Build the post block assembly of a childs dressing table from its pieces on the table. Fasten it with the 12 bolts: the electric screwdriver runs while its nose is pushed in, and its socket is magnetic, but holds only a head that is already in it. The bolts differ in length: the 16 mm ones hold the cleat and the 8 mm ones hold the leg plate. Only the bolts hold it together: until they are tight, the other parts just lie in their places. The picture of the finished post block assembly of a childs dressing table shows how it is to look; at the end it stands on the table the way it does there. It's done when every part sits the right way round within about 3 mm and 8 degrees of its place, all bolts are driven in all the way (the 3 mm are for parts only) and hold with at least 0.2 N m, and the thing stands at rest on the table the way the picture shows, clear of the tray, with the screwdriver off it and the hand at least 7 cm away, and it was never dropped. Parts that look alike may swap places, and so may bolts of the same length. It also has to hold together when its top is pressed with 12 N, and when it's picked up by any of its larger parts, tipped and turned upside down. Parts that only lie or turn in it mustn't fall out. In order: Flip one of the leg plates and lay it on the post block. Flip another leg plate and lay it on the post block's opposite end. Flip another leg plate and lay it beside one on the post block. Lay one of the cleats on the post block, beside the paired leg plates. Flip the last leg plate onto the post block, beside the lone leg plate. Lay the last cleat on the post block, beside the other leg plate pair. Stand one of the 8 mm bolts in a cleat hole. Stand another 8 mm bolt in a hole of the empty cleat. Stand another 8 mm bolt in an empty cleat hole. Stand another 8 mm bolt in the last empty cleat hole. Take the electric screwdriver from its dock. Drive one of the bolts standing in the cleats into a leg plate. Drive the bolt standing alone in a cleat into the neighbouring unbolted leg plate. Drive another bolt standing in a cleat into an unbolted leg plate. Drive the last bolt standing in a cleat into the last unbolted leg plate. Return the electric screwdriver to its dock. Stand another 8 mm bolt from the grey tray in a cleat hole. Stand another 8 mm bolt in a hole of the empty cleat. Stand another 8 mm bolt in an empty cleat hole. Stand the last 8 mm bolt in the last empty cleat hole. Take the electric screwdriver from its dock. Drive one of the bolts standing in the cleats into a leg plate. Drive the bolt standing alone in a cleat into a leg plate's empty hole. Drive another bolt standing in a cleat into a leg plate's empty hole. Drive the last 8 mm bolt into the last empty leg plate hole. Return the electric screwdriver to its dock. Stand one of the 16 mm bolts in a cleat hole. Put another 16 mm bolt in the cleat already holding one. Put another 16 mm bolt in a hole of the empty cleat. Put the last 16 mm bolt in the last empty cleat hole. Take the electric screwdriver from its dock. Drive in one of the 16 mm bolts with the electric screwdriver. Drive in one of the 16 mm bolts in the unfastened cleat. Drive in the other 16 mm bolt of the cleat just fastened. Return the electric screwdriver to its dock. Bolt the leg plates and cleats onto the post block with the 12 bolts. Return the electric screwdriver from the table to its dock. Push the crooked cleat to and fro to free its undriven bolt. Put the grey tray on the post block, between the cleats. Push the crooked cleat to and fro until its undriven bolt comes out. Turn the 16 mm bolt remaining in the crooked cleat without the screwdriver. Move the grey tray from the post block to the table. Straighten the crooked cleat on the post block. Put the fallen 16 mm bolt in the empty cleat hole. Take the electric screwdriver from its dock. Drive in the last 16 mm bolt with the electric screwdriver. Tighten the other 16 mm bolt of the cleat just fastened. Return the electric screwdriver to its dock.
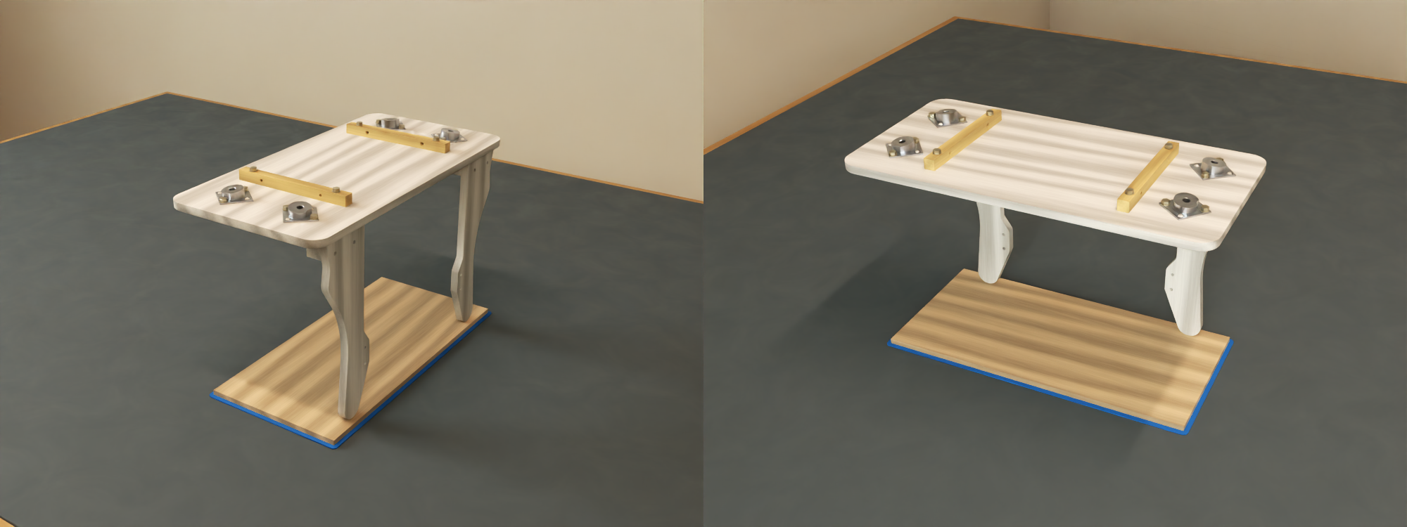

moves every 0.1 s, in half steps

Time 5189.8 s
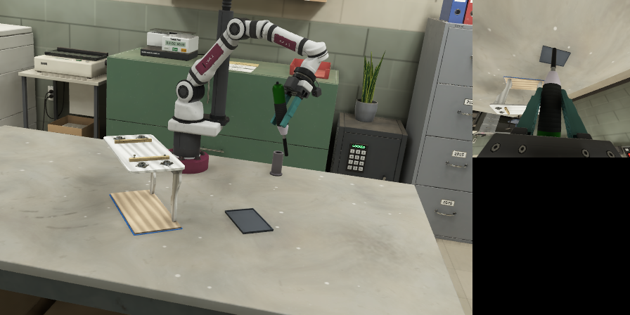C519 R537596620460583461556489418035

R437476412493502500500
R434478414494502502500
R428480419494502502500
R423480423495502504500
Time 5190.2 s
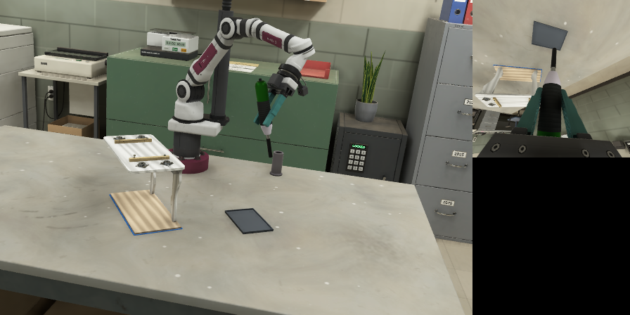C519 R525592604459582460555487417035

R419480428494502505500
R414480434495502506500
R409482441496502505500
R403482447498502507500
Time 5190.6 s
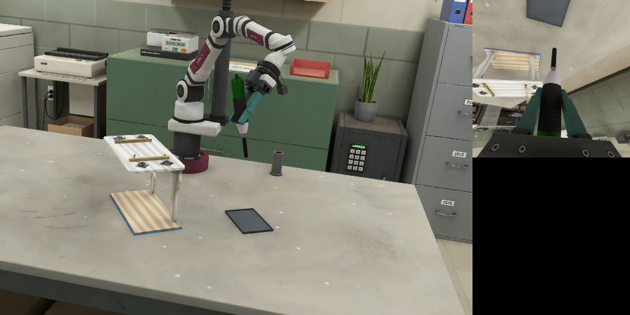C519 R507588590456580459554487417035

R399482451496502508500
R396482457497504510500
R395484463499504508500
R395484469499504508500
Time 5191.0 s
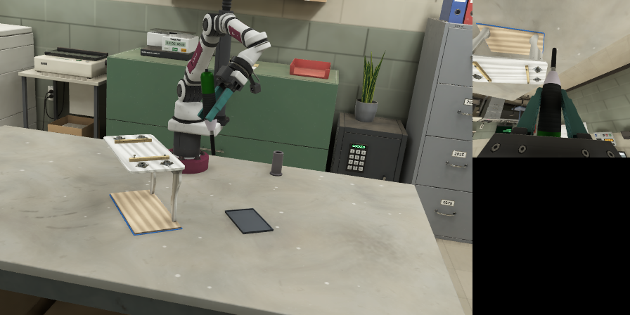C519 R485585581450577459552489416035

R392486475500504510500
R392486483500504510500
R390488487502502509500
R391488491503502510500
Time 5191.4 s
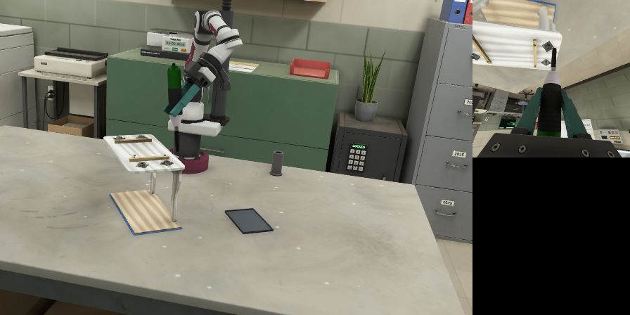C519 R463583577445574461551493414035

R390490497503504510500
R402492498503504510500
R417500499503504508500
R438508501502502506500
